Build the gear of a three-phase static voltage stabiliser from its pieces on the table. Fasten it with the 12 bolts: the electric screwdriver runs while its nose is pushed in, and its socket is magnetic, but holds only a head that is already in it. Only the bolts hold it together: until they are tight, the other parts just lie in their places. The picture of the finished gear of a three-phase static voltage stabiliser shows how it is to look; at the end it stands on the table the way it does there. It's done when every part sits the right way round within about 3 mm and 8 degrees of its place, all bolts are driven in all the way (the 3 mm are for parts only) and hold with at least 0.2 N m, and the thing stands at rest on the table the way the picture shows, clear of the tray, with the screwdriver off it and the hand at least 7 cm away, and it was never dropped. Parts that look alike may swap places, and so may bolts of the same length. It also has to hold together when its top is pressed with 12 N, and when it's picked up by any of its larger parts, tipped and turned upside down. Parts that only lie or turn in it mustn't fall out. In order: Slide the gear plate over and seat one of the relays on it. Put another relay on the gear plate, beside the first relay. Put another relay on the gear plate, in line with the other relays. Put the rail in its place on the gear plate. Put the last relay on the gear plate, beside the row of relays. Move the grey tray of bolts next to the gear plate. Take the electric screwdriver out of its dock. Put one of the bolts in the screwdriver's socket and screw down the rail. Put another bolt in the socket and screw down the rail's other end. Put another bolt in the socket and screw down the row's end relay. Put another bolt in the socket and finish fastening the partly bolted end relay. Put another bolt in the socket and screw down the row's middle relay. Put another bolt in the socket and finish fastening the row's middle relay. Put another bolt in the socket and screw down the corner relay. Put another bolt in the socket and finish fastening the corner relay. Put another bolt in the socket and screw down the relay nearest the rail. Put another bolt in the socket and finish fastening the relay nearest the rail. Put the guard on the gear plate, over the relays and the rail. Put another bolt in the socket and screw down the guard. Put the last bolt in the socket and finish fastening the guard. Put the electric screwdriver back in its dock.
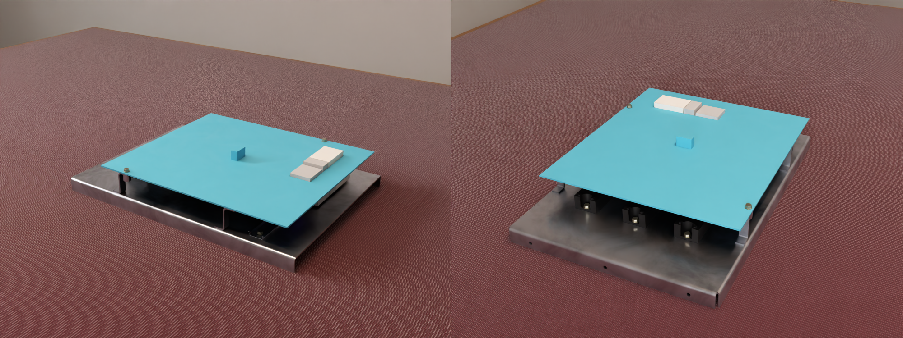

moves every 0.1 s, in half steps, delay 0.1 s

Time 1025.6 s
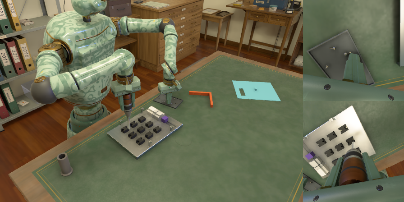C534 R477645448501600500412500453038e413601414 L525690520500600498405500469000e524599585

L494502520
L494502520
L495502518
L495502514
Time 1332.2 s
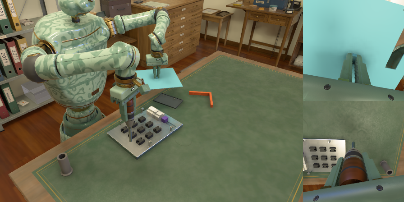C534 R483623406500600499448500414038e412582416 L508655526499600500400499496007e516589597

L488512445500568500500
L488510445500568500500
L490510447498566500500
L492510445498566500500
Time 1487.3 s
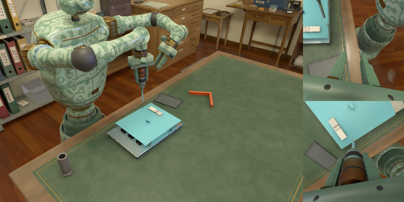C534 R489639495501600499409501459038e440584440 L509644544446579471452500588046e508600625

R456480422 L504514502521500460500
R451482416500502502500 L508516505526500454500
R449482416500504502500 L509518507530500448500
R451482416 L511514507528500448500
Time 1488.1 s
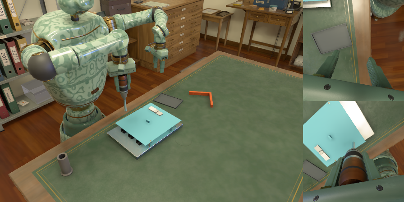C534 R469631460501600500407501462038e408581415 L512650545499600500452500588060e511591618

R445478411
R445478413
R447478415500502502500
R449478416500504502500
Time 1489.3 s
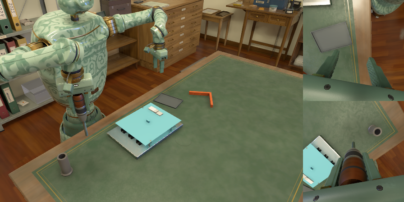C534 R440622411500600499406500467038e369583408 L512650545500600500452500588060e511591618

hold
hold
hold
B500500497
B501501484
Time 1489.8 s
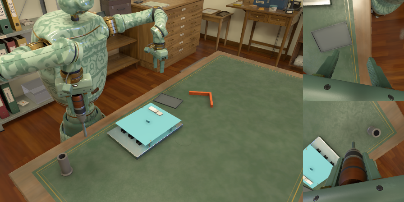C534 R439622411500600499406500467038e368583408 L512650545500600500452500588060e511591617

B503501467
B504501454
B504501451
B503501457
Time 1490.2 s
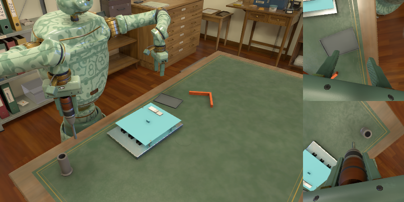C534 R425622406500600499402500478038e353583411 L512650531500600500462500592060e521591601

B502501472
hold
hold
hold
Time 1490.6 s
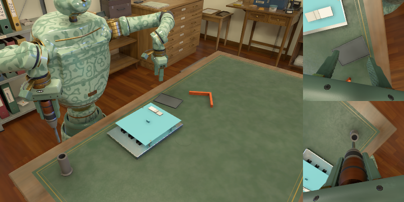C534 R417622404500600499401500484038e346583413 L512650523500600500468500595060e524591594

hold
hold
hold
hold
hold
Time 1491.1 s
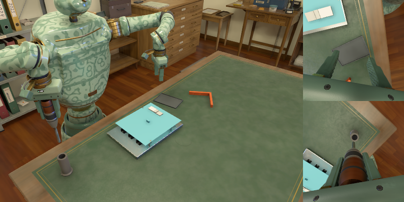C534 R417622404500600499401500484038e347583413 L512650523500600500468500595060e524591594

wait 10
R500498502
R498504502
R498512500
R496524500
R496534500
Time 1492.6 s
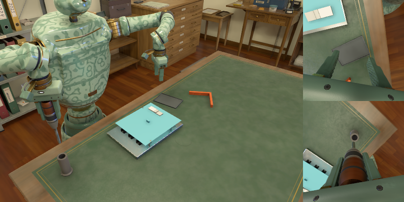C534 R417625404500600499401500484038e346584413 L512650523500600500468500595060e524591594

R496538500
R498540498
R496542498
R496544498
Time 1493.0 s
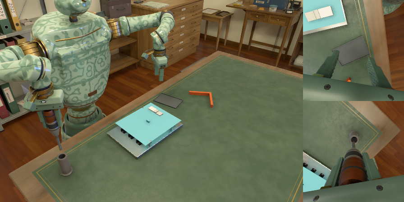C534 R416634403500600499401500484038e345589412 L512650523500600500468500595060e524591594

R496546498
R496550498
R498554502
R500554504
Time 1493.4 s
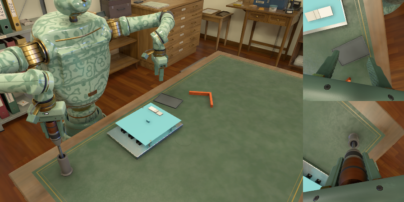C534 R415646403500600499401500484038e344593412 L512650523500600500468500595060e524591594

R498548504
R496540504
R498528502
R500516500
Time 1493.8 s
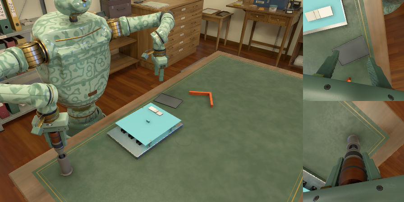C534 R415657403500600499401500484038e343596412 L512650523500600500468500595060e524591594

hold
hold
hold
hold
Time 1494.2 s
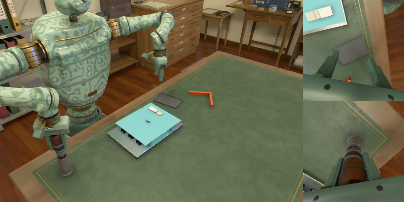C534 R415659403500600499401500484038e344597412 L512650523500600500468500595060e524591594

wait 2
R498498502
R498500502
R500502500
R500504500
R500506502
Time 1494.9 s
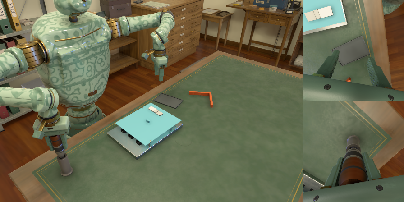C534 R415659403500600499401500484038e344597412 L512650523500600500468500595060e524591594

R500506502
R500506500
R500506500
R500506500
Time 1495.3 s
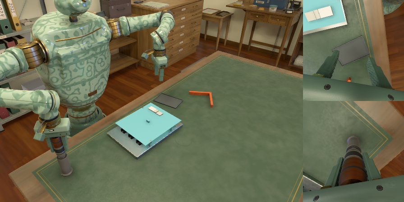C534 R415662403500600499401500484038e344598412 L512650523500600500468500595060e524591594

R500496500
hold
hold
hold
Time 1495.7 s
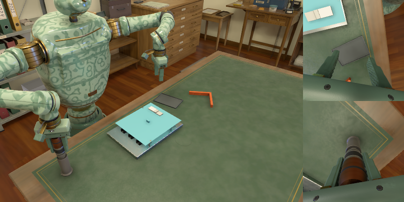C534 R415662403500600499401500484038e344598412 L512650523500600500468500595060e524591594

hold
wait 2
R500498500500500500526
hold
hold
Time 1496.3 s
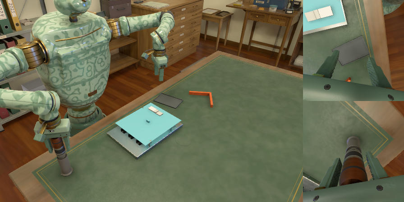C534 R415661403500600500401500484064e344598412 L512650523500600500468500595060e524591594

hold
hold
R500488502
R500474502
R500454502
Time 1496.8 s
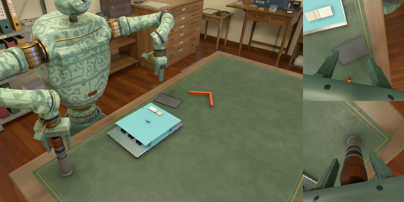C534 R415659403500600499401500484064e344597412 L512650523500600500468500595060e524591594

R500438502
R498426502
R496420500
R498422500500500500500
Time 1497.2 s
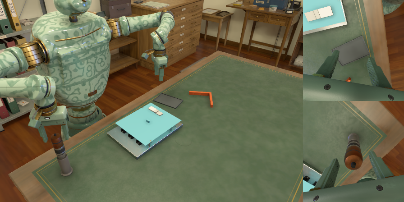C534 R415643403500600499401500484064e343593412 L512650523500600500468500595060e524591594

R500432500
R500454500
R502474502
R500488502
